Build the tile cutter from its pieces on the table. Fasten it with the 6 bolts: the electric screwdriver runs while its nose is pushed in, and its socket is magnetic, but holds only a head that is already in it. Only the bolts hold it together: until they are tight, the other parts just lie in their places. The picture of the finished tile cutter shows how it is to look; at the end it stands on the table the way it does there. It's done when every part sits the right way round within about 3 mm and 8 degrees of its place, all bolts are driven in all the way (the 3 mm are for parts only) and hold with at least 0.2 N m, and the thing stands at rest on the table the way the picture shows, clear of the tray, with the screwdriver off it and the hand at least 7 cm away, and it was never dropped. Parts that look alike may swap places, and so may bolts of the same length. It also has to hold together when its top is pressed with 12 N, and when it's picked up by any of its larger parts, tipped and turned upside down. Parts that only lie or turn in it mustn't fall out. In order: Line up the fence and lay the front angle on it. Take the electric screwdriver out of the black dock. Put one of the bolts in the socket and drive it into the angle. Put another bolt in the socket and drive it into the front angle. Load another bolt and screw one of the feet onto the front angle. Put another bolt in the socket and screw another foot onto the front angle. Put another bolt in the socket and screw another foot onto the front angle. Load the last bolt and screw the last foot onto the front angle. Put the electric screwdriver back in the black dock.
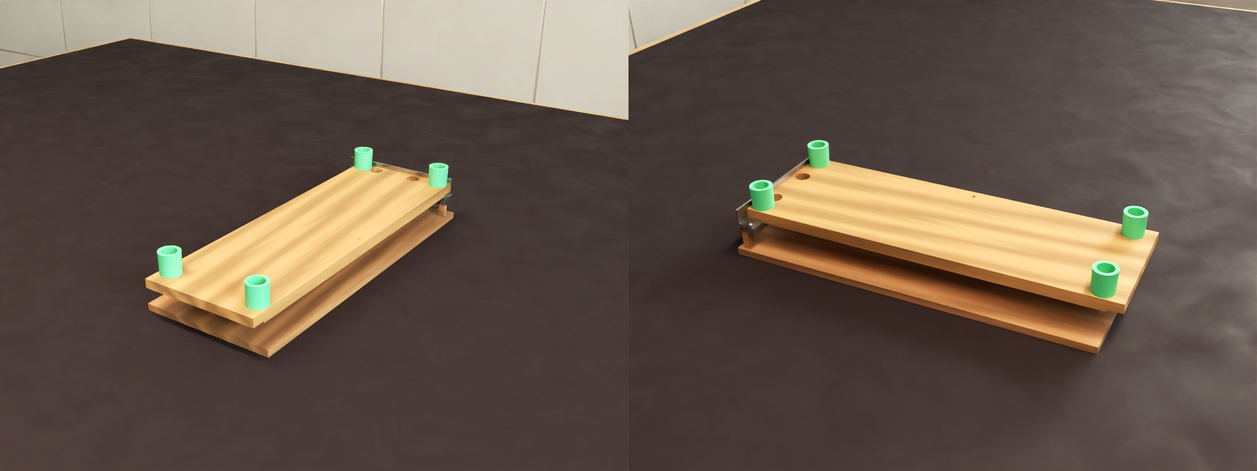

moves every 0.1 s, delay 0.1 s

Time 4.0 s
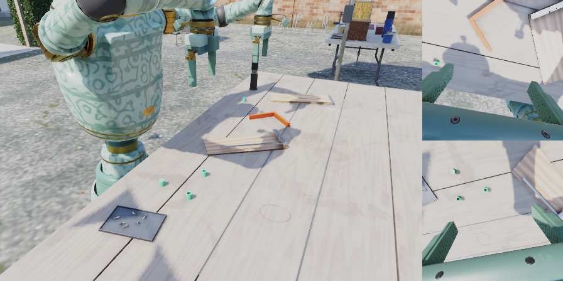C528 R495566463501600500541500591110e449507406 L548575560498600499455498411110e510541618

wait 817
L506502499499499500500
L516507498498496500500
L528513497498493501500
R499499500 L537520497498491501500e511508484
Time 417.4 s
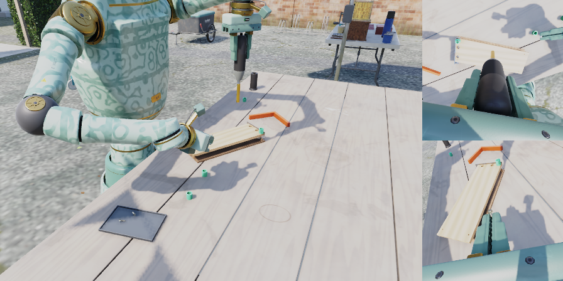C528 R499613457548548574582506443002e404571408 L521558489497600501412498453036e525509559

R531488534513499487500 L488505477
R523491526509500490500 L490503482
R515494518506500493500 L493502488
R507497510503500496500 L496500494
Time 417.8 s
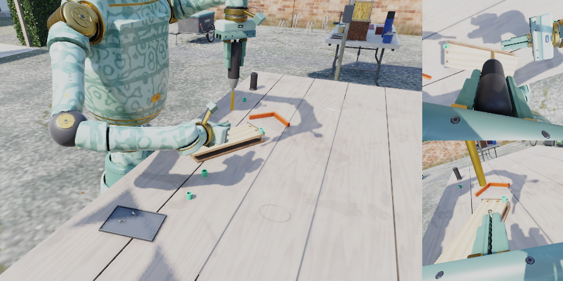C528 R514607473554521582584500445002e413583418 L516561478497600501412498453036e521510549

hold
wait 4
R500499501
hold
hold
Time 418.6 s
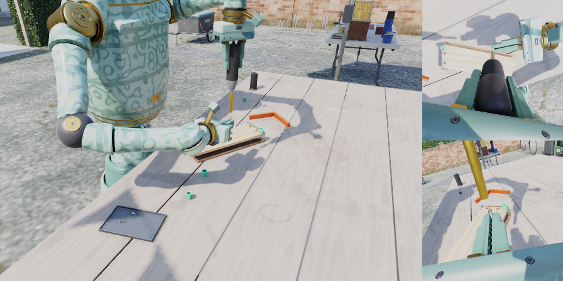C528 R516607476554516582583498445002e415585421 L515562476498600501412498453036e520511548

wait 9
R499500500500500500490 L499499500e501504499
Re499500500 L500502500
L500504499
L500505499
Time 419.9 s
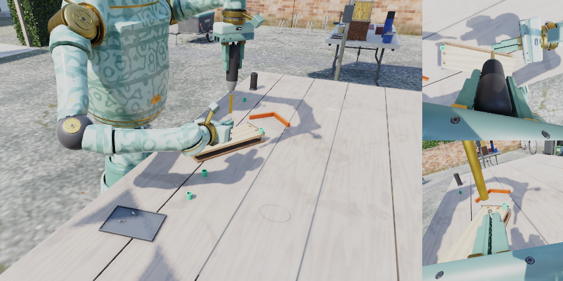C528 R516607476554517582583499445002e415586420 L515562476497600501412498453036e520512548

L499508500
R500498500 L500504500
L500501500
R499499501
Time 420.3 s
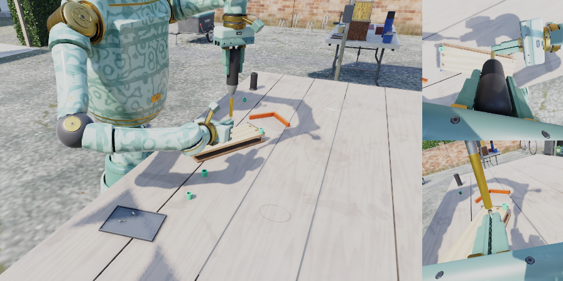C528 R516607475554517582583499445001e415585421 L515565475497600501412498453036e521513547

hold
hold
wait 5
L499499501
L499500501
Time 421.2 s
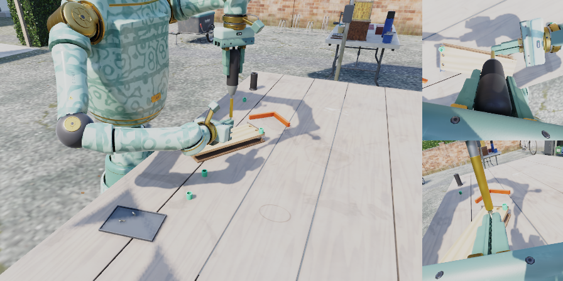C528 R516606476554517582584499445001e415585421 L515565475498600501412498453036e521514547

L499501501
L499501500
L499502500
L499502500
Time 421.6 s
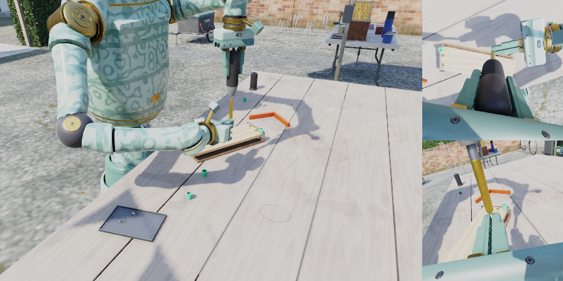C528 R516607476554517582583499445001e415585421 L515566475498600501412498453036e521514547

L499503500
R500498501501500499500 L500503501
R500498501504500497500 L499504501
R500497501507500495500 L499504500
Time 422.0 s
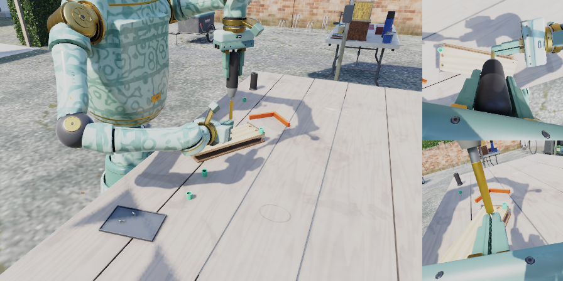C528 R516607476554517582584499445001e415585421 L515568475498600501412498453036e521515547

R501497501509501494500
R501497501509501494500e499518521
R500497501506500495500
Re500508511
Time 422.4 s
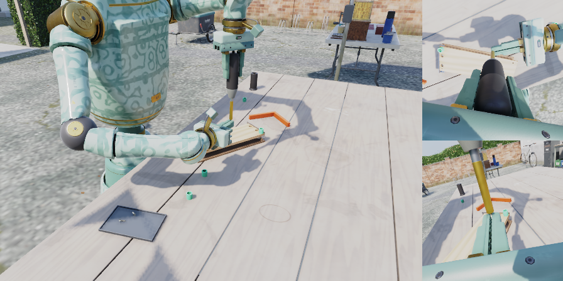C528 R516607476556504583583499444001e414591427 L515568475498600501412499453036e521515547

hold
R500498501501500500500 L499500501
L499499501
L499498501
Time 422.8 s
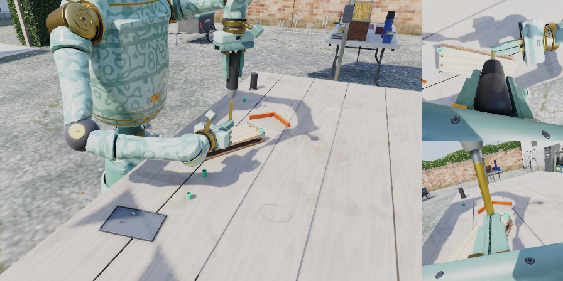C528 R516607476556502583583498444001e414593430 L515568475498600501412498453036e521515547

R499498501
hold
hold
hold
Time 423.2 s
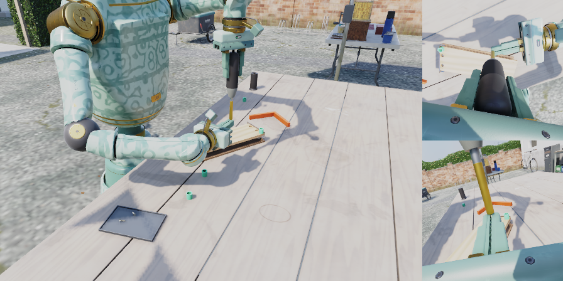C528 R516607476556501583583499444001e414593430 L515568475498600501412498453036e521515547

hold
hold
hold
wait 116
R500500500500500500515
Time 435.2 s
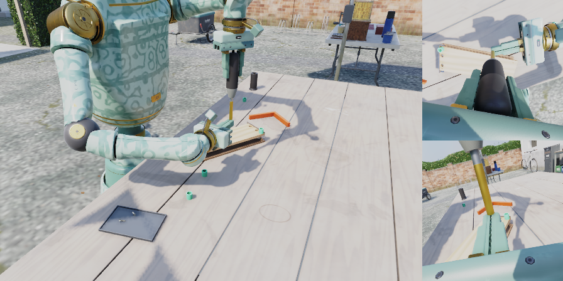C528 R516607476556501583583499444001e414593430 L515568475498600501412498453036e521515547

hold
hold
R499499501 L500498500
hold
